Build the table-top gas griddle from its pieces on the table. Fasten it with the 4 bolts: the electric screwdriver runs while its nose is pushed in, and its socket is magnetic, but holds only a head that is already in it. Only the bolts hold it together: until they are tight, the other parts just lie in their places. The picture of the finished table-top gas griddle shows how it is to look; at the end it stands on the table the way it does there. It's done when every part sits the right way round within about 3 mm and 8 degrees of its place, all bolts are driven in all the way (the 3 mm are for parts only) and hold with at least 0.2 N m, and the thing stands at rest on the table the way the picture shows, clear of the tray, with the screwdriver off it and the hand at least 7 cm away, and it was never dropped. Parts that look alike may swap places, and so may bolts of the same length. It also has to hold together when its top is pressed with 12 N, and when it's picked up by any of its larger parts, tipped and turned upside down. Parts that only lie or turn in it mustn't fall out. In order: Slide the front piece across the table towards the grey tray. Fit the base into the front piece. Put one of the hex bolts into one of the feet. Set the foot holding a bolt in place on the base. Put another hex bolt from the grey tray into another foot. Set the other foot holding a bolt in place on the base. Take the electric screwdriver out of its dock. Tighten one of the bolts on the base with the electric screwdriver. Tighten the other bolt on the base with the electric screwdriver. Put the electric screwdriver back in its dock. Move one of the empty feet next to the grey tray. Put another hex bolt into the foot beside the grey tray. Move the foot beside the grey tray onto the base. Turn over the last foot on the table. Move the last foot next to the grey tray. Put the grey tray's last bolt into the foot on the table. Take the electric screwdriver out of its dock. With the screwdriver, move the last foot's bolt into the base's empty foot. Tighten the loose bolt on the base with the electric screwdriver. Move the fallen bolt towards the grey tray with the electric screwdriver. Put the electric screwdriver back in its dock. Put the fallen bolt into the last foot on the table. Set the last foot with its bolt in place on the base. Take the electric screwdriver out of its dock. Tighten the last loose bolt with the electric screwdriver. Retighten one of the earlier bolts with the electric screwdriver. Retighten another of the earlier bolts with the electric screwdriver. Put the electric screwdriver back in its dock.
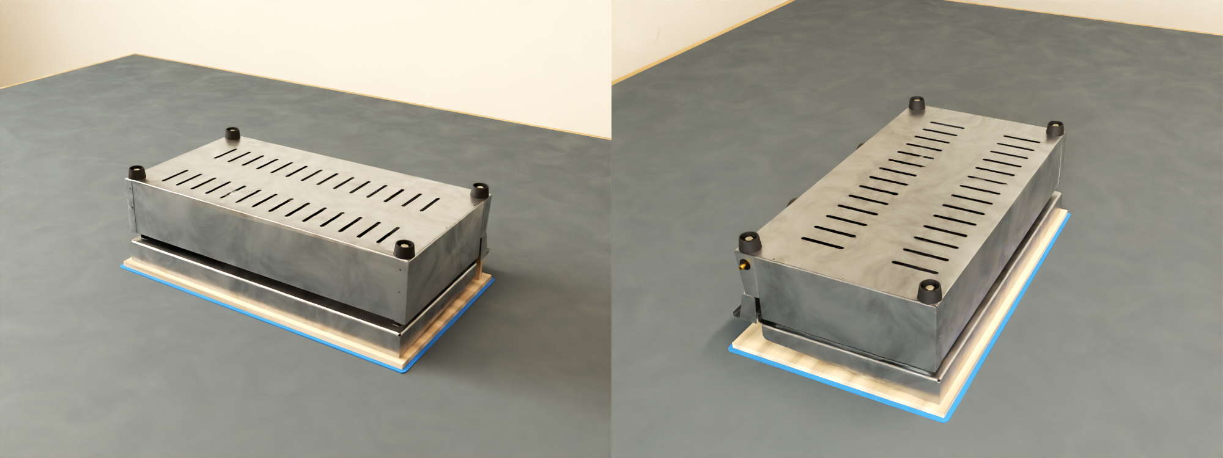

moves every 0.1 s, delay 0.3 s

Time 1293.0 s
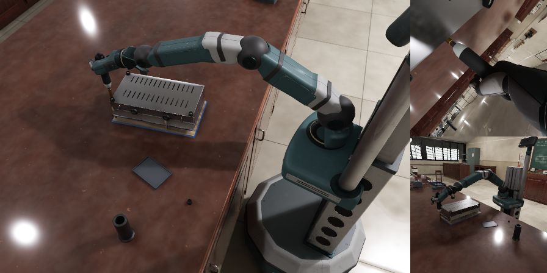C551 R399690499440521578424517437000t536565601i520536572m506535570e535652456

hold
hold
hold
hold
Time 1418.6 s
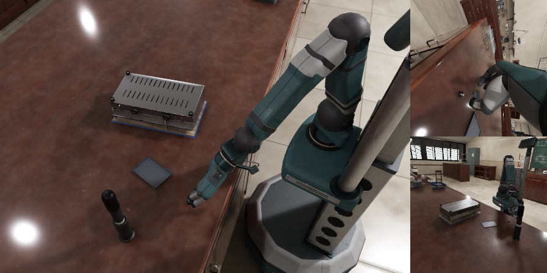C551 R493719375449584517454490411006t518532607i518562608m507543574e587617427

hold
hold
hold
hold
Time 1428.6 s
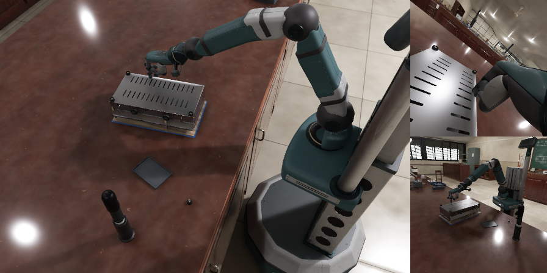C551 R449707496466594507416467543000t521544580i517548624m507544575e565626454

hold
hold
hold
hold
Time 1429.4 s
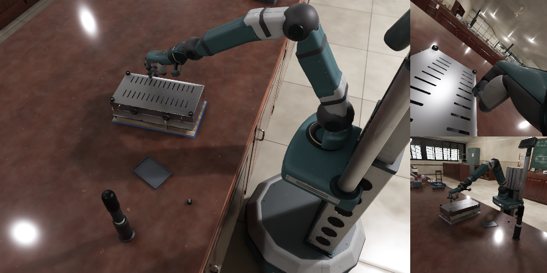C551 R449707496466594507416467543000t521544580i517548624m507544575e565626454

hold
hold
hold
hold
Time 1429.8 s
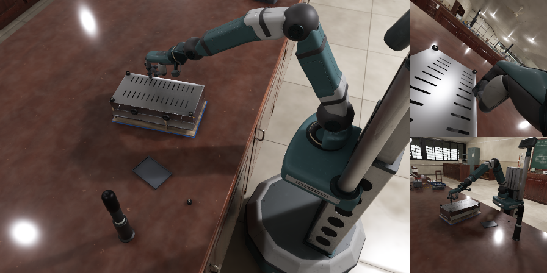C551 R449707496466594507416467543000t521544580i517548624m507544575e565626454

R500502500
R500505500
R500507500
R500508500
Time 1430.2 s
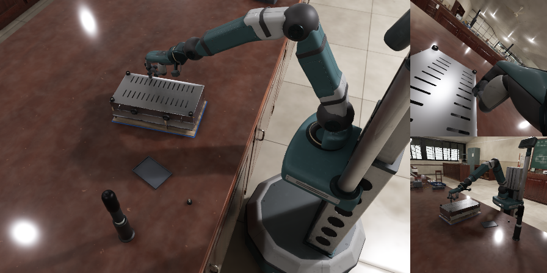C551 R449707496466594507416467543000t521544580i517548624m507544575e565626454

R500509500
Ri500501500
hold
Ri500499500
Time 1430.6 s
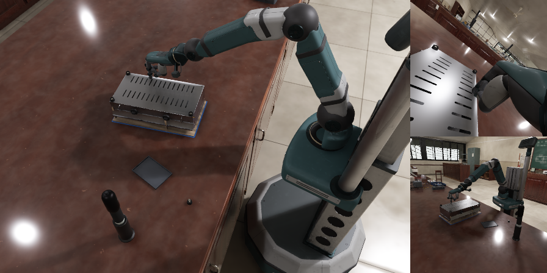C551 R449708496465594507417466543000t521544580i517547624m507544575e564626454

Ri500502501
hold
Ri500499500
R499509500i499500500
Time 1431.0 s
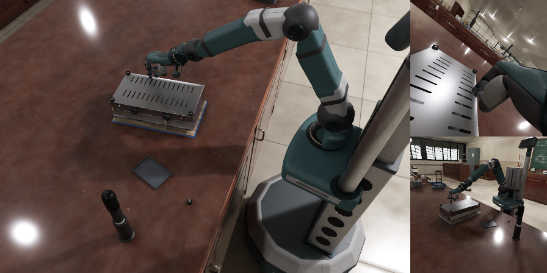C551 R449708496465594507417466543000t521544580i517548625m507544575e564626454

hold
hold
hold
hold
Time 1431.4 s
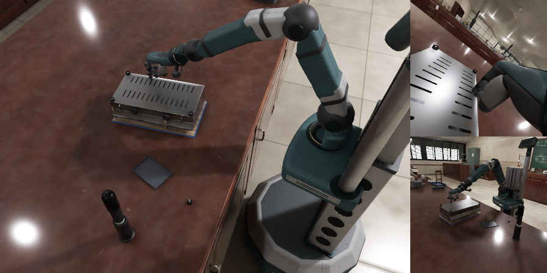C551 R449708496465594507417466543000t521544580i517548625m507544575e564626454

Ri500499500
hold
hold
hold
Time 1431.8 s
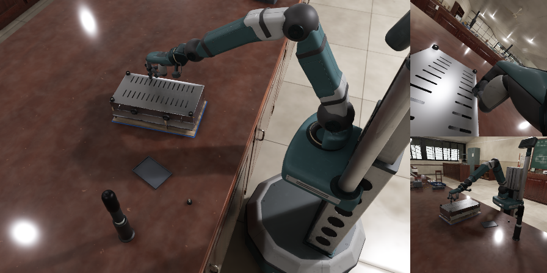C551 R449708496465594507417466543000t521544580i517548625m507544575e564626454

hold
hold
hold
hold
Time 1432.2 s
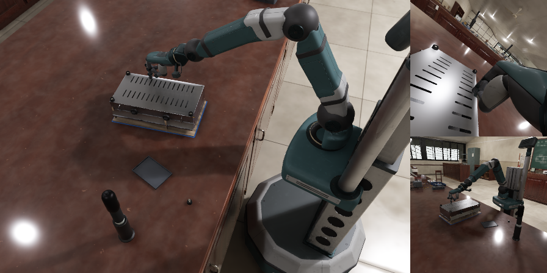C551 R449708496465594507417466543000t521544580i517548625m507544575e564626454

hold
hold
hold
hold
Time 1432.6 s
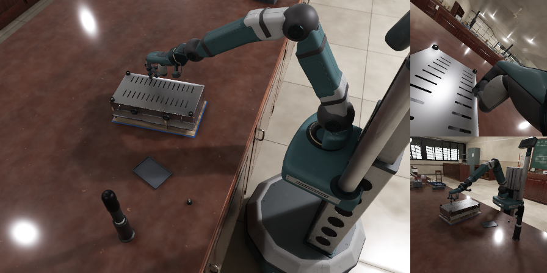C551 R449708496465594507417466543000t521544580i517548624m507543575e564626454

hold
hold
hold
hold
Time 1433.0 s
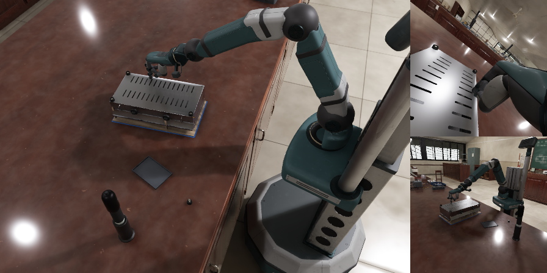C551 R449708496465594507417466543000t521544580i517548624m507543575e564626454

hold
Ri500501500
hold
Ri500499500
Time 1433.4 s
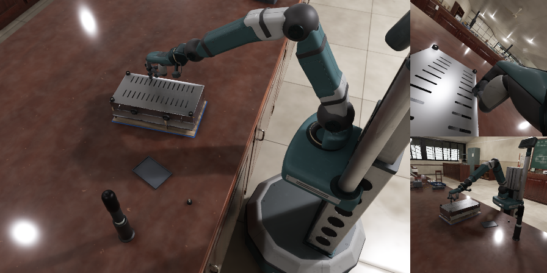C551 R449708496465594507417466543000t521544580i517547624m507543575e564626454

Ri500500501
Ri500499500
Ri500501500
hold
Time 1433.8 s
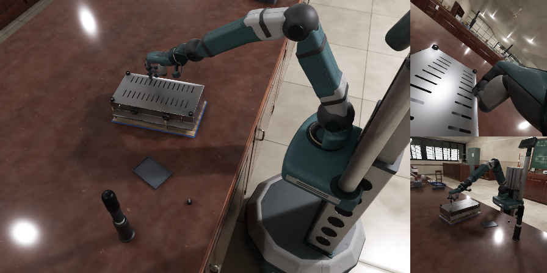C551 R449708496465594507417466543000t521544580i517548624m507544575e564626454

hold
Ri500502501
hold
hold
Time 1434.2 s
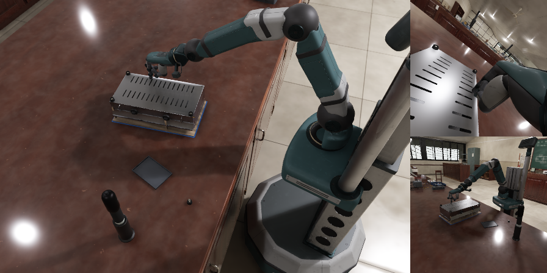C551 R449708496465594507417466543000t521544580i517547624m507544575e564626454

hold
hold
Ri499501500
hold
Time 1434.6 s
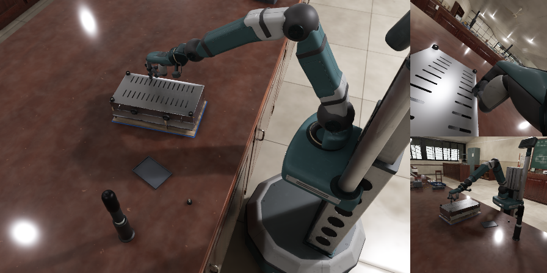C551 R449708496465594507417466543000t521544580i517548624m507544575e564626454

hold
Ri499503501
hold
hold
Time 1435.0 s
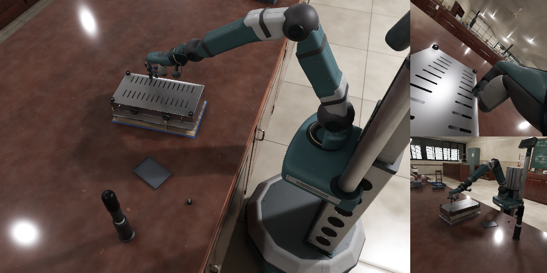C551 R449708496466594507417466543000t521544580i517547624m507544575e564626454

Ri500501500
hold
hold
Ri499503501
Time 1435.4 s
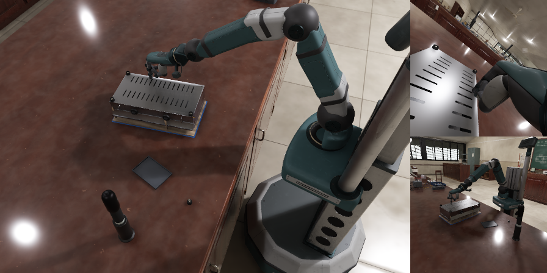C551 R449708496465594507417466543000t521544580i517548625m507544575e564626454

Ri499503501
hold
Ri500501500
hold
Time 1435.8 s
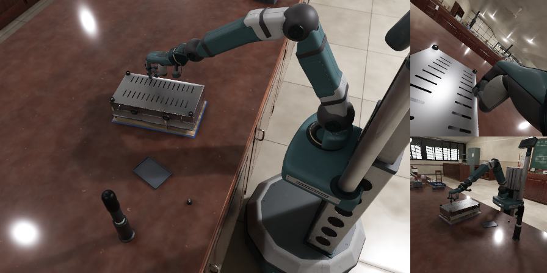C551 R449708496465594507417466543000t521544580i517549625m507544575e564626454

Ri499502501
Ri500498500
Ri499502501
Ri500499499
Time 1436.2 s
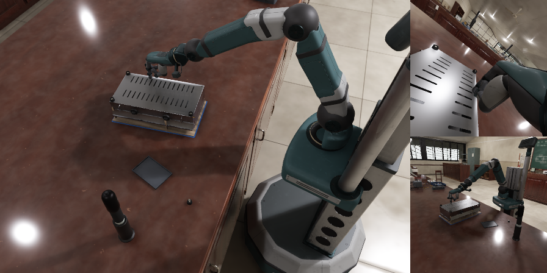C551 R449708496465594507417466543000t521544580i517549625m507544575e564626454

Ri500498499
hold
Ri500502501
R500511500
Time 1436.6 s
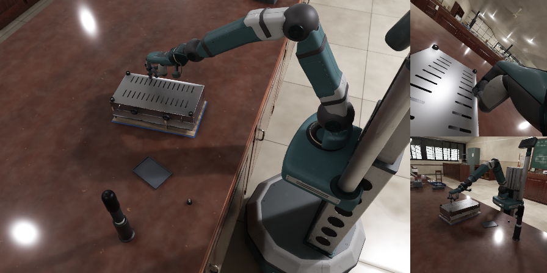C551 R449708496465593507417466543000t521544580i517549625m507544575e564626454

R500514500i500500499
R499516500i500497499
R499518500i500497499
Ri501496499
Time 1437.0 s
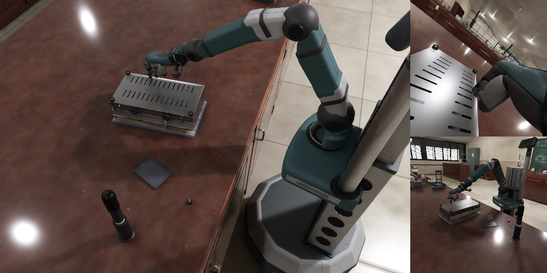C551 R449708496465594507417466543000t521544580i517550625m507543575e564626454

R499519500
hold
hold
R499519500
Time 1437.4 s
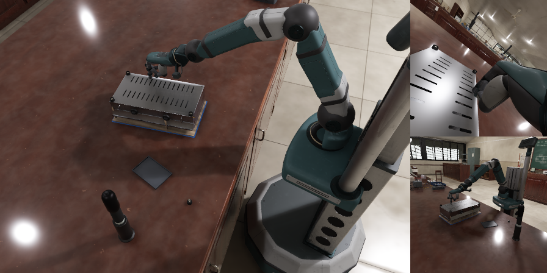C551 R449708496464593507417465543000t521544580i517549625m507543575e564626454

R499520500i500496499
hold
R499519500i500498499
Ri500498499
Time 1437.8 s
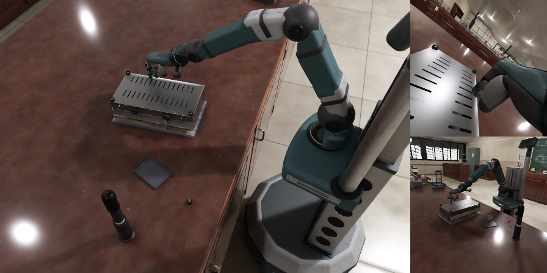C551 R449708496464593508417464543000t521544580i517548625m507543575e564626454

R499520500
Ri500499500
Ri500499500
R499521500
